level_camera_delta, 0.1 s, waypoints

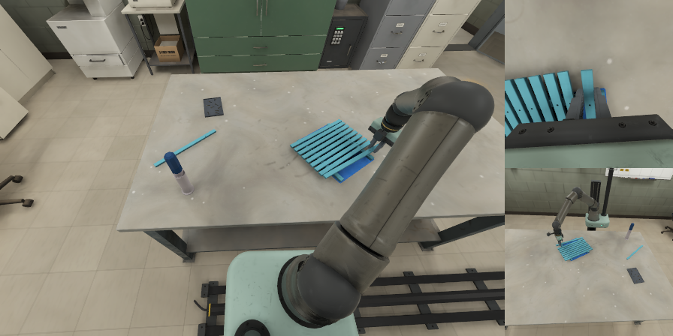R 513 629 546, 2 100 1, 51 0 -86, 16. Base. Camera 670, 0 82 57, 100 0 0

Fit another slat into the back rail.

R500501500500500500484 B500501500
